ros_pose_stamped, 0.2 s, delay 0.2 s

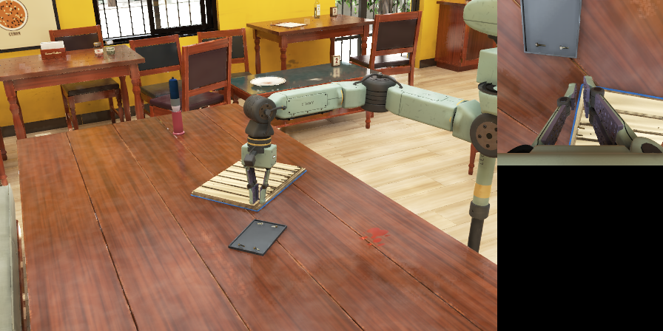R 715 -346 49, 9 6 -99, 71 -70 2, 11. Base. Camera 1225 836 690, -35 -85 -39, -92 40 -5
pose: {position: {x: 0.7151, y: -0.3463, z: 0.0489}, orientation: {x: -0.921, y: -0.386, z: -0.052, w: 0.009}}
gripper: {position: 0.0114}
base: {forward: 0.0000, left: 0.0000, turn_left: 0.000}

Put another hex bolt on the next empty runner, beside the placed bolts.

pose: {position: {x: 0.7317, y: -0.3263, z: 0.0486}, orientation: {x: -0.800, y: -0.598, z: -0.045, w: 0.025}}
base: {forward: 0.0000, left: -0.0002, turn_left: 0.000}
